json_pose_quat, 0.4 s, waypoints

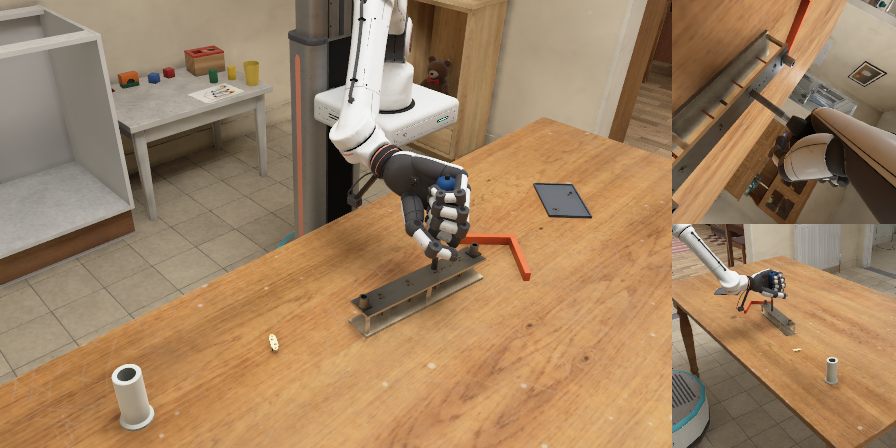R 665 -504 158, 74 -65 -18, 63 76 -15, 0, tips 49 92 145, 29 60 90, 8 56 92, -14 51 85, -31 49 81. Base. Camera 1114 -1167 717, -61 57 -55, 68 73 1
{"arm": {"position": [0.665, -0.504, 0.158], "rotation": [0.579, 0.213, 0.739, -0.270], "gripper": 0.000, "thumb": [0.049, 0.092, 0.145], "index": [0.029, 0.060, 0.090], "middle": [0.008, 0.056, 0.092], "ring": [-0.014, 0.051, 0.085], "little": [-0.031, 0.049, 0.081]}, "base": [0.000, 0.000, 0.000]}

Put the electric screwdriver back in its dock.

{"arm": {"position": [0.665, -0.503, 0.156], "rotation": [0.583, 0.210, 0.737, -0.270], "thumb": [0.049, 0.092, 0.146], "index": [0.029, 0.062, 0.086], "middle": [0.008, 0.066, 0.086], "ring": [-0.016, 0.060, 0.079], "little": [-0.031, 0.056, 0.072]}}
